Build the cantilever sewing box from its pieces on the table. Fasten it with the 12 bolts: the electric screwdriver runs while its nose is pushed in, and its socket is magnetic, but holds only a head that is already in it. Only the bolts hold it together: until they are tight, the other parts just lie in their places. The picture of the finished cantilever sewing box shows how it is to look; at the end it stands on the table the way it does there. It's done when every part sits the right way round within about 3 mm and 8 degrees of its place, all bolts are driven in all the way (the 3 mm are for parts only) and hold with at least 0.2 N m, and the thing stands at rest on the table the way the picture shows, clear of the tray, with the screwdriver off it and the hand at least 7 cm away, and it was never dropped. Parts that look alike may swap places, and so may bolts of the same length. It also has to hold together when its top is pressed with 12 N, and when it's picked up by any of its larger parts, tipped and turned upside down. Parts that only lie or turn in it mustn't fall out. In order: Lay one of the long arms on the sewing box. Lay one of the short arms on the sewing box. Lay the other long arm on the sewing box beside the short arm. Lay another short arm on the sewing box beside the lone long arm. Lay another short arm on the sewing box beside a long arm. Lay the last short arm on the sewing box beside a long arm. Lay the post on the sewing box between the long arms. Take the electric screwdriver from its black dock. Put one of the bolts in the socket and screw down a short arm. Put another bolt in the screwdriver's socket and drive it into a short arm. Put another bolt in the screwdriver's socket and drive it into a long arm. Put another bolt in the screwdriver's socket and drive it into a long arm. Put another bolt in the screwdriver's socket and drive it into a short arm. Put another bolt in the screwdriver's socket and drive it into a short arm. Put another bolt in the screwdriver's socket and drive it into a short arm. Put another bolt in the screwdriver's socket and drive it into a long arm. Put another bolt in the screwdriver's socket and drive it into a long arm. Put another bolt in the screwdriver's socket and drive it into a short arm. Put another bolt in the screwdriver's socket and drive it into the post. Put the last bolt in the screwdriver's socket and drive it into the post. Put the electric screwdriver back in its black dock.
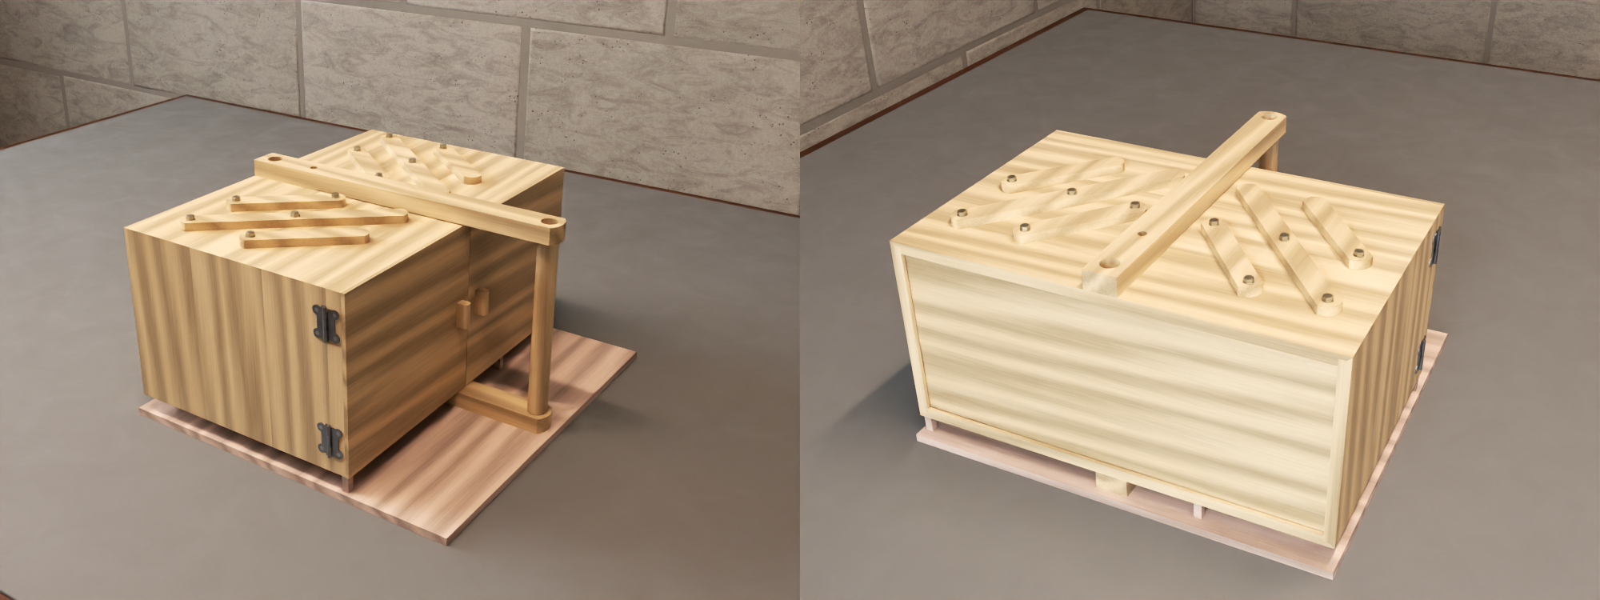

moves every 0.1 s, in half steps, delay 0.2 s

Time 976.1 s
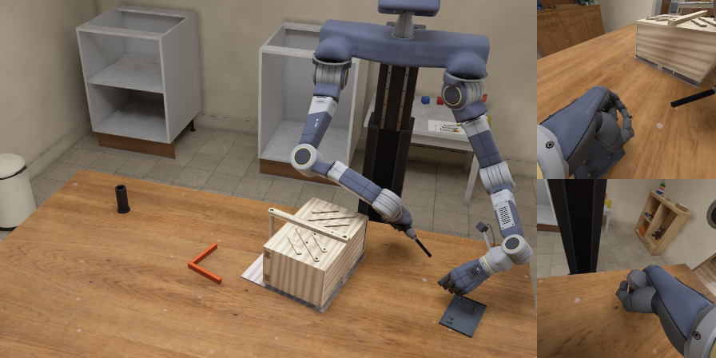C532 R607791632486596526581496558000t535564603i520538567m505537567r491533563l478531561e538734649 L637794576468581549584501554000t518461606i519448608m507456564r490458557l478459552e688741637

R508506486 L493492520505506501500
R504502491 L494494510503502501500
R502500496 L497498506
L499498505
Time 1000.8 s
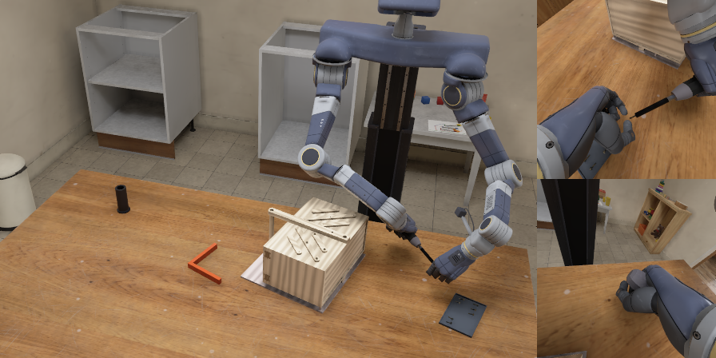C532 R609793628486596525581496558000t535564603i520538568m506537567r491533563l478531561e542733646 L636789581503587550587473542004t518466606i518439608m506456574r490460566l478461560e690738634

R496476509503516494500 L499466498
R500468500505522493500 L497464499499500503500
R506460490508530491500 L497462499
R510452478511538487500 L497460499498500501500e510488490
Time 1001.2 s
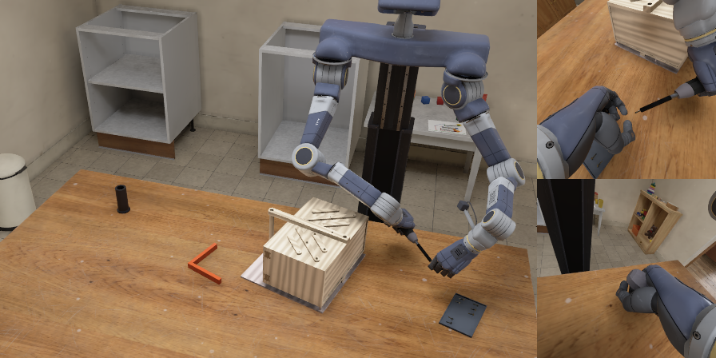C532 R609789630493595529587491549000t535564603i520538568m506537567r491533563l478531561e536735650 L636781579501587549587475542004t518466606i518439608m506456574r490460566l478461560e691736633

R510442469512542484500 L497460499497500502500
R507436464512542484500 L498460501
R502432460513542483500r499511491 L498460501499500503500
R496430458513542483500 L497462499
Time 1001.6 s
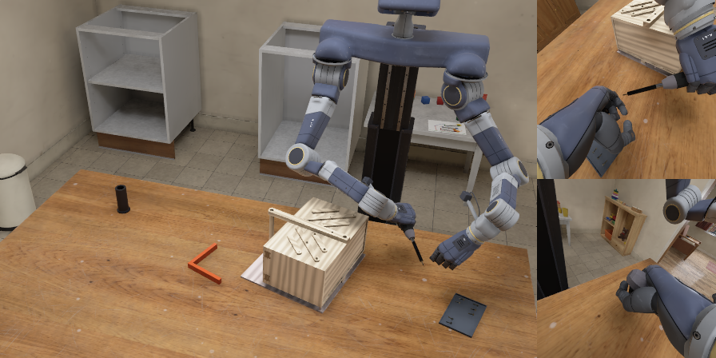C532 R612776624513592538596478519000t535564603i520538568m506537567r491533563l478531561e532737654 L636773579500588548588477542004t518466606i518439608m506456574r490460566l478461560e694734631

R489428458515542482500m499507492e478504518 L497462499498500504500
R482430457515542482500i500507491l499510485 L496462498496500505500
R475430457516542479500 L498466497496500505500
R470432457516542479500r498510490 L499474498497500506500
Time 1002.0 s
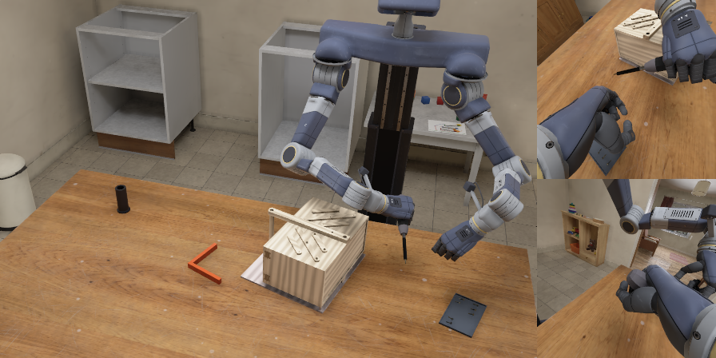C532 R611761613538583540592465484000t535564603i520538567m505537567r491533564l478531561e528739659 L635765578498589546588480543004t518466606i518439608m506456574r490460566l478461560e695732630

R466434457516542479500 L501486497495498507500
R461436460516540477500 L501498497495498507500
R455438462516540477500 L501512497495498507500
R449438460516540477500r499510490e489508529 L501524497495498507500
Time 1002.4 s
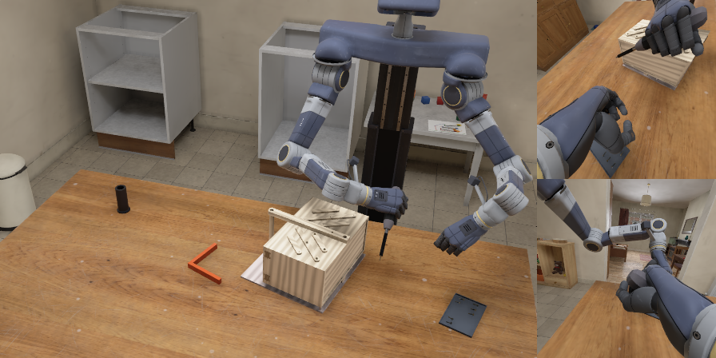C532 R605745603564569534575455451000t535564603i520538567m505537567r490533563l478531561e526742666 L635762576493590543589486544004t518466606i518439608m506456574r490460566l478461560e695732631

R444440463515538475500i501507492m500508493 L502532499497498506500
R438442464514536473500 L503536501e498508513
R432444466514536473500 L504534502498500504500
R430446467512534472500 L502534503498498504500
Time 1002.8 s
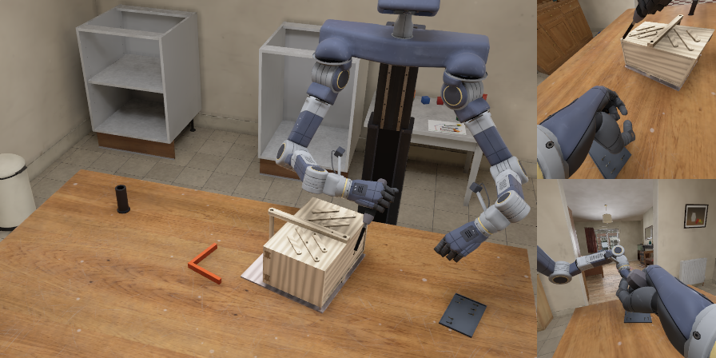C532 R593731593584550520546452426000t535564603i520538567m505537568r490533563l478531561e525745673 L635768575488590541589491545004t518466606i518439608m506456574r490460566l478461560e694735634

R428452472510532473500 L502534503498498504500
R424456477510530473500m501507492 L504534502498498504500
R420460482510528473500 L505536501498498504500
R418468485507526473500 L506534503498498504500
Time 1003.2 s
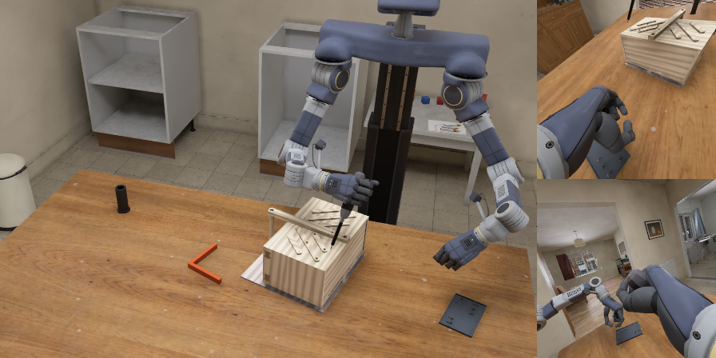C532 R577720585596529501515453413000t535564603i520538567m505537568r490533563l478531561e527747679 L636776575484591539588495547004t518466606i518439608m506456574r490460566l478461560e692738637

R417476488506526474500r499510490e503508521 L506532503498498504500
R422484492506524474500i501507492 L506528506498498504500
R434494499504520479500 L506524506
R450504501503514485500 L505516504497498502500
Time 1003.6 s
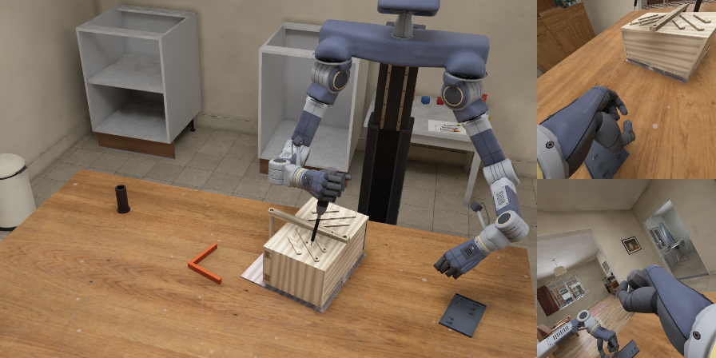C532 R558714581598508482488458410000t535564603i520538567m506537567r491533563l478531561e528749684 L637784576481591538588498548004t518466606i518439608m506456574r490460566l478461560e691741641

R467510503501510490500m499507493 L505510504
R483512503500506496500 L504504502
R494510501
R499508503
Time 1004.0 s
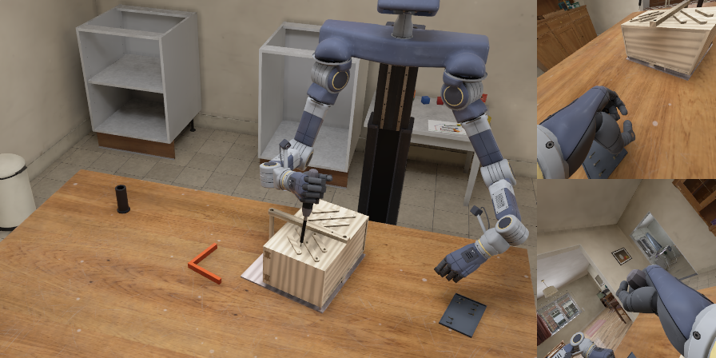C532 R550715581597500475476461411000t535564603i520538567m505537567r491533563l478531561e531751686 L638787576480591536587500549004t518466606i518439608m506456574r490460566l478461560e690742642

hold
R500502504
R502500503502500503500
R501500502
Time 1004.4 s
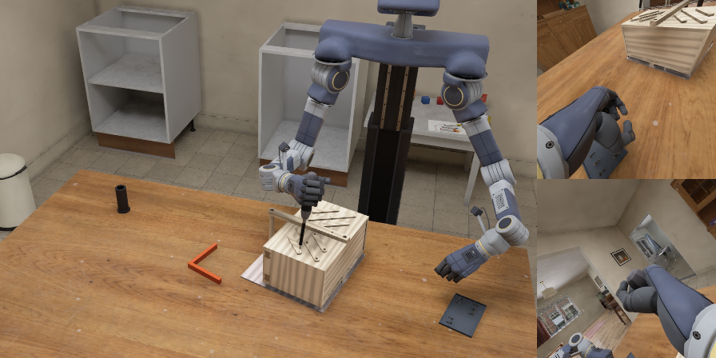C532 R550717581597499474476460411000t535564603i520538567m505537567r491533563l478531561e532751687 L638787576480591536587500549004t518466606i518439608m506456574r490460566l478461560e690742642

Rr500510490
hold
hold
Rm500508493
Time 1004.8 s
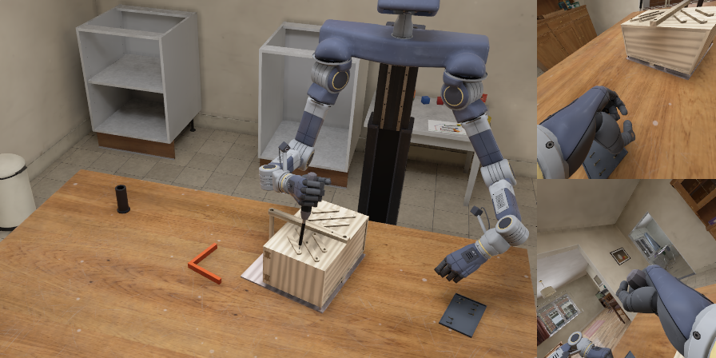C532 R550717581597500474476461411000t535564603i520538567m505537567r491533563l478531561e532751687 L638787576480591536587500549004t518466606i518439608m506456574r490460566l478461560e690742642

Rr499510490
hold
hold
Rl500511486
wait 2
Rr498510490
Rm500507492
